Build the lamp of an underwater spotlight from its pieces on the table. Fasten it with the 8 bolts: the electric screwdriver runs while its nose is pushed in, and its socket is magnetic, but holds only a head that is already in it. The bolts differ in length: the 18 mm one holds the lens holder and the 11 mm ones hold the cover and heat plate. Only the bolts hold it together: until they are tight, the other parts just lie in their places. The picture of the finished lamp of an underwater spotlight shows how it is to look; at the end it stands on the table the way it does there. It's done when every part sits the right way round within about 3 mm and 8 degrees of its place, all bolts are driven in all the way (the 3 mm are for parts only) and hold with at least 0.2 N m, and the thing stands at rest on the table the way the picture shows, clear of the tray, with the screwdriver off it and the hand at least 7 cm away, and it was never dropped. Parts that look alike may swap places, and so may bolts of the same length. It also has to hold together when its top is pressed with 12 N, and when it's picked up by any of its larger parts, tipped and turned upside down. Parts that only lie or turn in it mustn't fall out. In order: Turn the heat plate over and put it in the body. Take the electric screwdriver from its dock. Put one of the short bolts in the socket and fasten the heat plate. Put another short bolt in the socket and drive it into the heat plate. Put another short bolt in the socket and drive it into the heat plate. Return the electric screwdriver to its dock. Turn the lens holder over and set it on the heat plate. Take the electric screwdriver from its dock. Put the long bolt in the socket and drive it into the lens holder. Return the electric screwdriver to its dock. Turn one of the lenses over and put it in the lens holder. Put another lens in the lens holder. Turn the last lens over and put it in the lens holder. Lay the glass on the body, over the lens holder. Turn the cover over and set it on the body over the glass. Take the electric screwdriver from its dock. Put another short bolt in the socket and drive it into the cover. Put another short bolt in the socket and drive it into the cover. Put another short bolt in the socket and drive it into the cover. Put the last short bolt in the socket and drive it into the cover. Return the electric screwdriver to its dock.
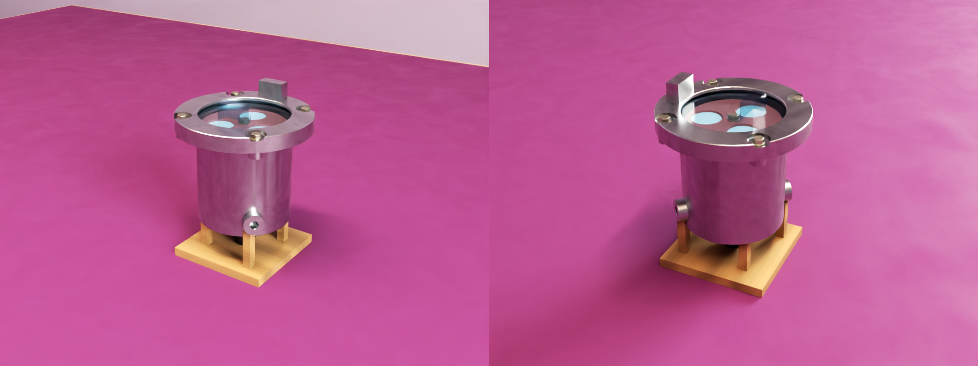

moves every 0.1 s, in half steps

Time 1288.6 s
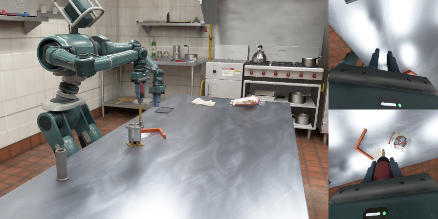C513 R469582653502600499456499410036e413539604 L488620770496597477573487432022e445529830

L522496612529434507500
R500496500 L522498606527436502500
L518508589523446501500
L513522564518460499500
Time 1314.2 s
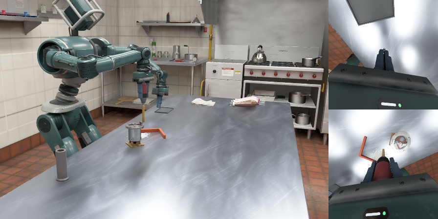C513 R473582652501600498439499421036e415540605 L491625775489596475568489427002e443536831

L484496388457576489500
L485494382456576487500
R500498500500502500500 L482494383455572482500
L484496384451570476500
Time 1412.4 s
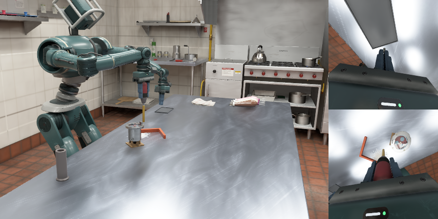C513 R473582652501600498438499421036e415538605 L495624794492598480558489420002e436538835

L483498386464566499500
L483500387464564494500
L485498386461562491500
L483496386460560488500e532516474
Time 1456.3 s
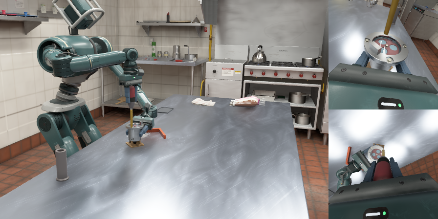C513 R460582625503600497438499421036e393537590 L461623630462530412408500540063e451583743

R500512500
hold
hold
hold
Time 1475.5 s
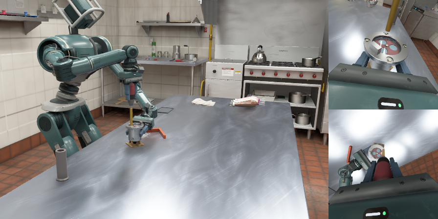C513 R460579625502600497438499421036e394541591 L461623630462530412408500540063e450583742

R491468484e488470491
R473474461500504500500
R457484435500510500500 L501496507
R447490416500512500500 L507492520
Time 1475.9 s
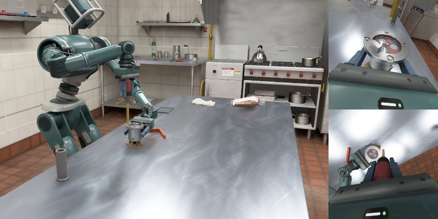C513 R455574617502600497436499423036e387537587 L461623630462530412408500540084e450583742

R443490410500512500500 L518488542
R440490407499514502500 L530480566
R439492409499514502500 L534472582503500497500
R439490409500514500500 L529470594509502493500
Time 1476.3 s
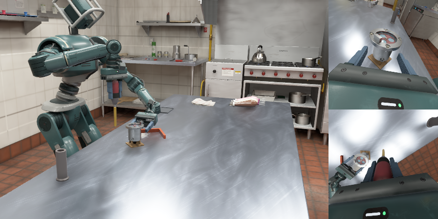C513 R444572600502600497429499429036e371536583 L466620640462531412408500539084e455583756

R441488410500512500500 L518470595513504488500
R439488409500512500500 L510470599520504482500
R439490411497514501500 L506470599526506478500
R441492412497514501500 L506472599526506478500
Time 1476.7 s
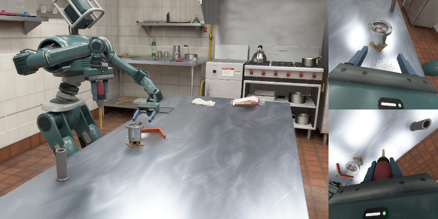C513 R430570579501600497422499437036e357534582 L469613663465548419409506542084e464572777

R441492410500514500500 L505472601526508478500
R442492408500514500500 L507472602528508479500
R441490410498514499500 L507468600528508479500
R441490410498512499500 L507466600530510480500
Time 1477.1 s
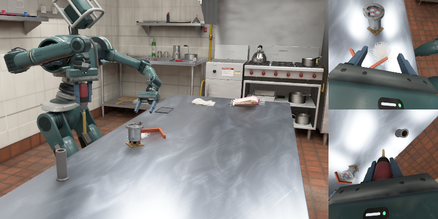C513 R418569559501600497416499445036e348532583 L470607684471567432413511548084e467558794

R441490410500512500500 L507464600530510480500
R442490412499512502500 L509466601530510480500
R449494423499512502500 L512468604529510481500e487442553
R460502443497510501500e497498501 L514466605529510481500
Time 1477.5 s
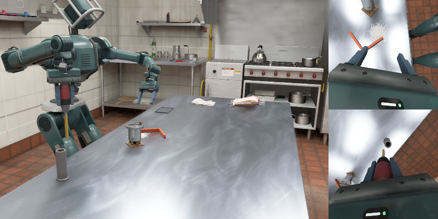C513 R407568543500600497412499452036e346532584 L471601703477582447418513555084e465545806

R474514464 L512466604529512481500
R490522483498502499500 L509466601529512481500
R497522497 L507468600530512484500
L508464604532512485500
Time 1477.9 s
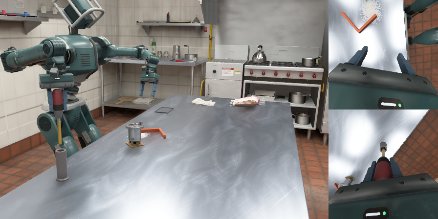C513 R402572536501600497411499455036e345532584 L473593727486594469424511565084e459536816

L508466604532512485500
L508466604530512484500
L508468594529512486500
L509472579526510489500
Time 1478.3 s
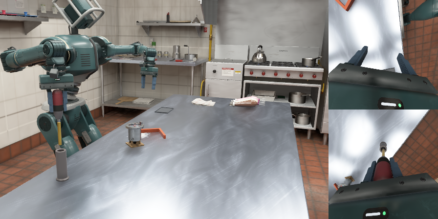C513 R402572536501600496411499455036e345532584 L474587746494599487430505571084e451532824

L509478559520508493500
L506486539513504494500
L504494523508502497500
hold
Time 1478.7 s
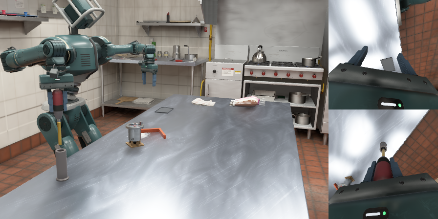C513 R402572537501600496411499455036e345532584 L476584757500600500434500575084e448531827

hold
hold
R500498500
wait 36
R502502501
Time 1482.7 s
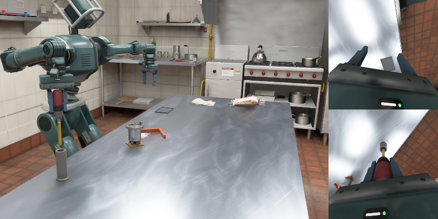C513 R402572536501600496411499455036e345532584 L476584757499600500434499575084e449531827

R503516503
R502534505
R500552504
R501566503
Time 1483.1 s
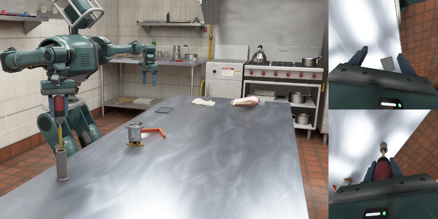C513 R403577537500600496411499455036e344532584 L476584757499600500434499575084e449531827

R502572501
R500572500
R500568500
R498562499
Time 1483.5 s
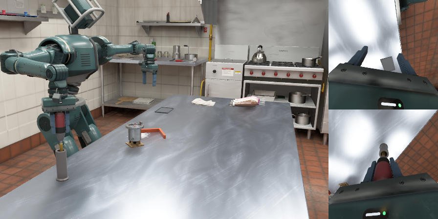C513 R403594537500600497411499455036e343534584 L476584757499600500434499575084e449531827

R500546500
R499528502
R501512503
hold
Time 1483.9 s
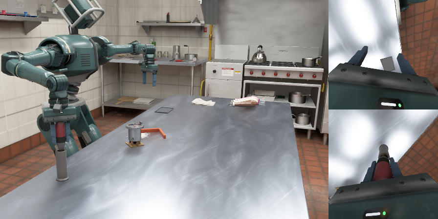C513 R403602537500600496411499455036e344535584 L476584757499600500434499575084e449531827

R500498500
hold
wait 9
R500502500
R499504502
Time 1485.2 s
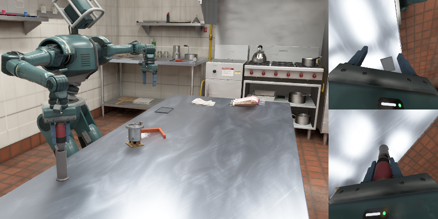C513 R403602537501600496411499455036e344535584 L476584757499600500434499575084e449531827

R499504502
R499504502
R500506500
R502506501
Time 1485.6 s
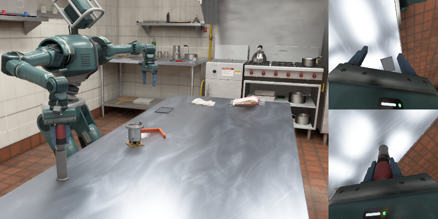C513 R403604537500600496411499455036e344535584 L476584757499600500434499575084e449531827

R502506501
hold
R501504503
R501506503
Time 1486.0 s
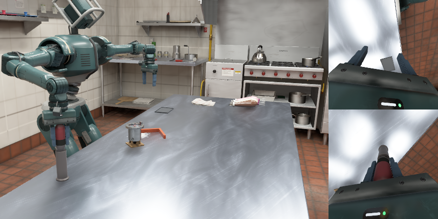C513 R402604537501600496411499455036e344535584 L476584757499600500434499575084e449531827

R503508503
R502496501
R503494503
hold
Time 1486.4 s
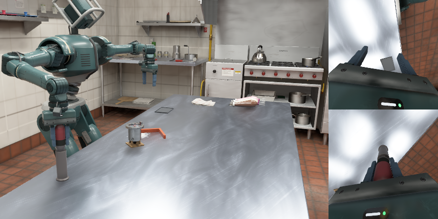C513 R402604537500600496411498455036e344535584 L476584757499600500434499575084e449531827

hold
hold
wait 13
R503500503502500501520
hold
